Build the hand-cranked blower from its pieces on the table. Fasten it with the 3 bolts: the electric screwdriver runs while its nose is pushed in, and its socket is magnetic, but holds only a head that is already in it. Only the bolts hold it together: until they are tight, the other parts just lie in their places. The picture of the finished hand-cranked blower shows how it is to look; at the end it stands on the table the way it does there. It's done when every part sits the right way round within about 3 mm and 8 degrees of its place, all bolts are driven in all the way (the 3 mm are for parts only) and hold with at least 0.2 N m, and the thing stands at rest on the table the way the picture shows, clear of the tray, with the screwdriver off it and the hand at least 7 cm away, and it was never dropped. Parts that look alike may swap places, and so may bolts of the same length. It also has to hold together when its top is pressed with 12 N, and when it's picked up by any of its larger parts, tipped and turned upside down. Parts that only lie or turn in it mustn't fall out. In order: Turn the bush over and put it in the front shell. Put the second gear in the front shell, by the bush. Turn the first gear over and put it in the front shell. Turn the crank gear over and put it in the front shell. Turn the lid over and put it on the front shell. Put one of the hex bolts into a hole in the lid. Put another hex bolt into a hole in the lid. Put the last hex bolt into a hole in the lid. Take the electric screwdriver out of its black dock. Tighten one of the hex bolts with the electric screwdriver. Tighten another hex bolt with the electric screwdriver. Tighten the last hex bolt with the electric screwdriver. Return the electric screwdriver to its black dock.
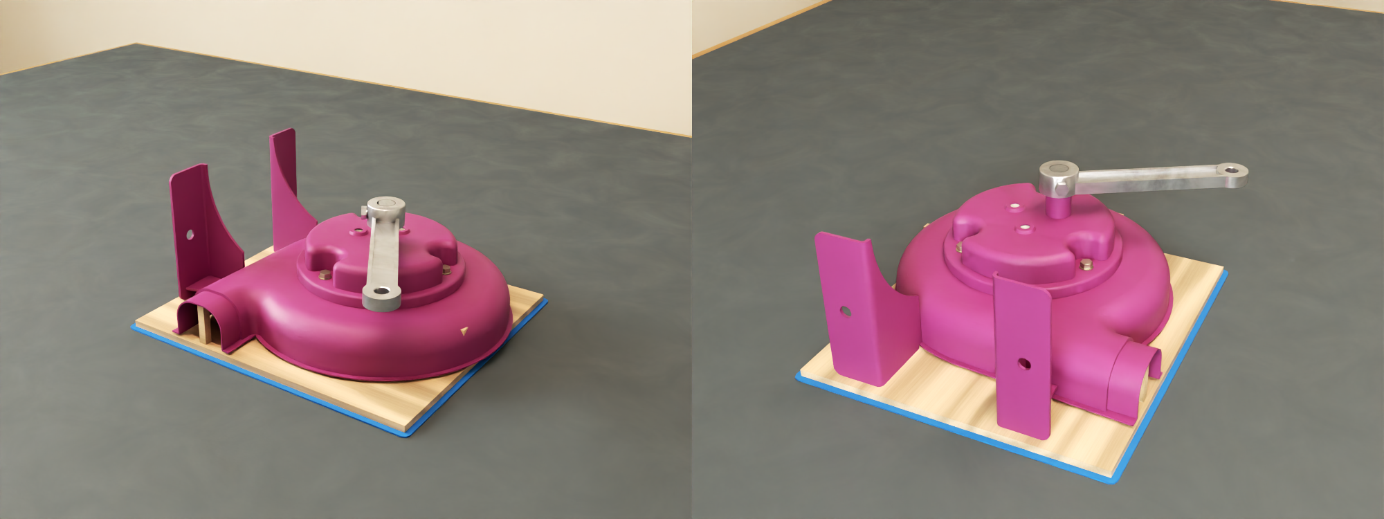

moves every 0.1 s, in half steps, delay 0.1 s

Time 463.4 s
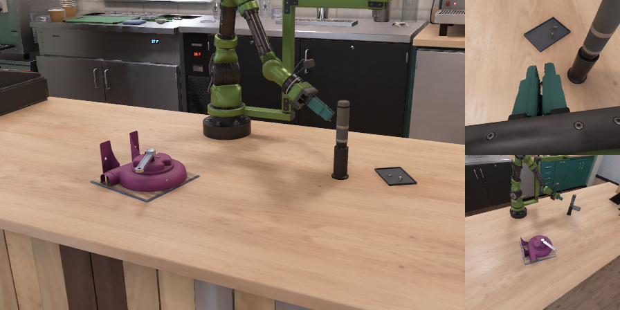C521 R568618635571555455457483411008e498524697

R416478513487482527500
R420484508488480530500
R421490504488480530500
R425494499488480530500
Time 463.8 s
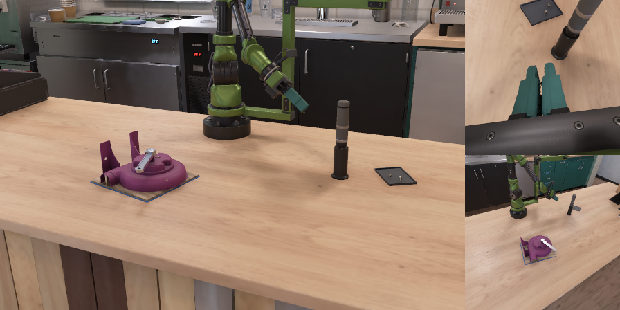C521 R550613638564564459474467409008e494523715

R426498495488478530500
R430500490488476530500
R432502489491476529500
R432504489491476529500
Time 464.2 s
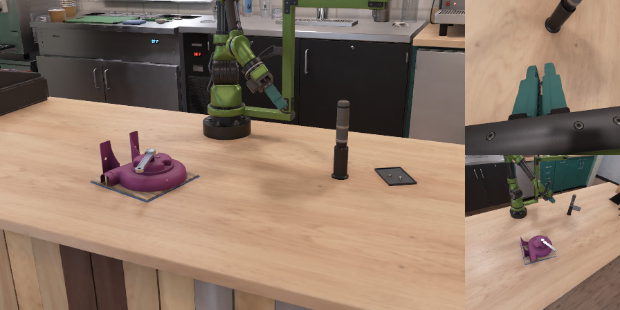C521 R535612637556574462497456410008e494523721

R431508487491476529500
R429508486492474527500
R429508486494474525500
R428512482496474526500
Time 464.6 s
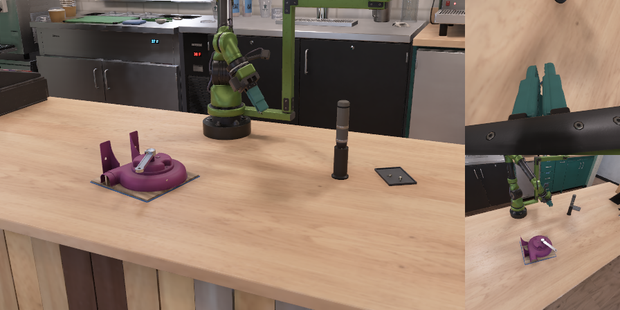C521 R520614635547582466523452415008e494523719

R429512478496472526500
R428512477494472525500
R425514478494472525500
R425514478497472524500
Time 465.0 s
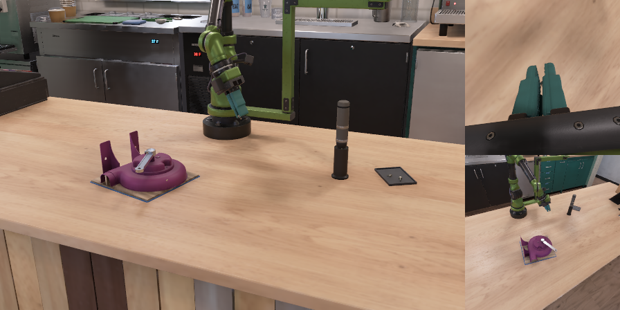C521 R504616631537589472548456424008e493523711

R425514478497472524500
R421516477498472525500
R417520478499470523500
R414524475502470521500
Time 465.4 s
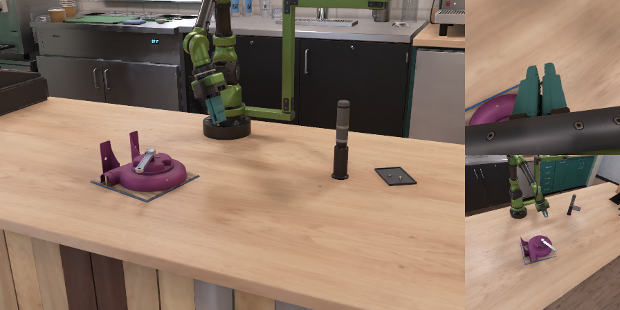C521 R488619626526594477570465438008e490523702

R412526472504470522500
R409526469504470522500
R405526468502470521500
R405524470502468521500
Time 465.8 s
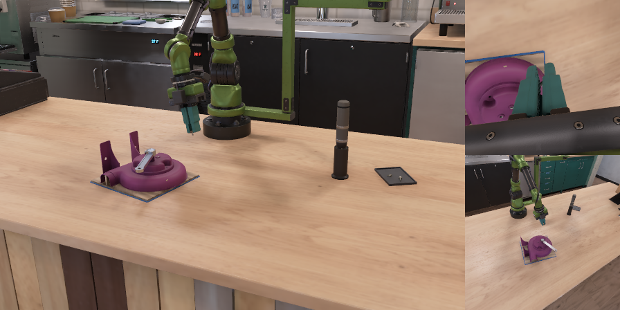C521 R469625620515597484587479456008e486526689

R404522472504468520500
R410522474504472520500
R420522475503476518500
R440516483500482513500
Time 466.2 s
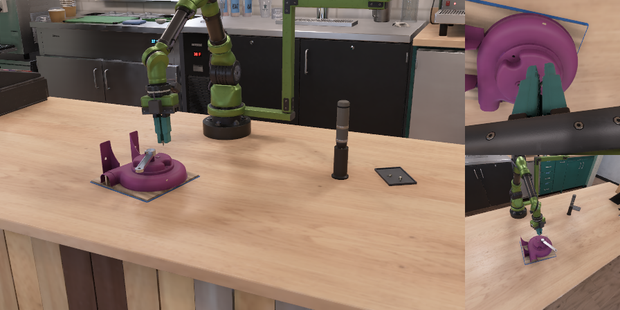C521 R449630614504599489597493477008e479531678

R461510490499488508500
R479504493500494506500
R492502498
hold
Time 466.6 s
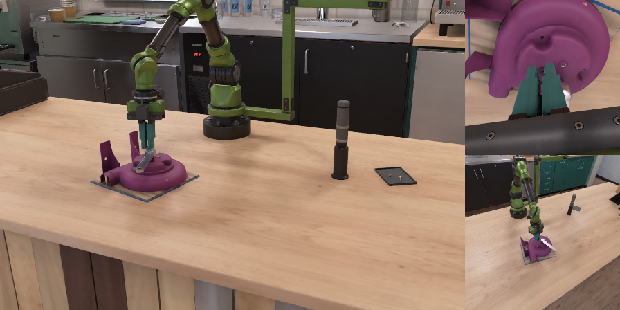C521 R439632611498599489599500487008e475534673

hold
hold
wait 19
R500504500
R500508500
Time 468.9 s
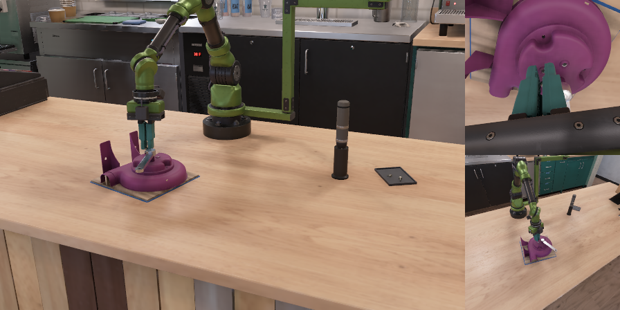C521 R439632611498599489599501487008e476534673

R500510500
R500508500
R501508498
R501508498
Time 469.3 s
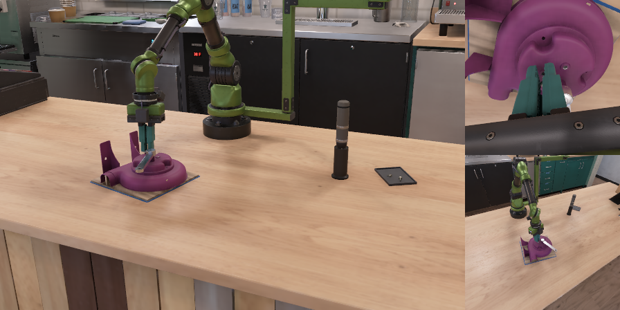C521 R439634611498599489599501487008e475535672

R500508500
R499506502
R499506502
R500506500
